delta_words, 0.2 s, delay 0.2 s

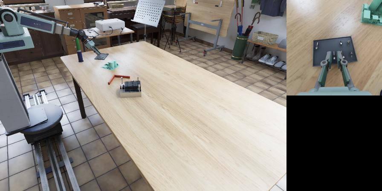R -429 633 1702, 66 73 -15, -22 0 -98, 15. Base. Camera 1428, 0 55 84, 100 -1 0

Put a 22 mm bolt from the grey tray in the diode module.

R down 9 tipaway 0
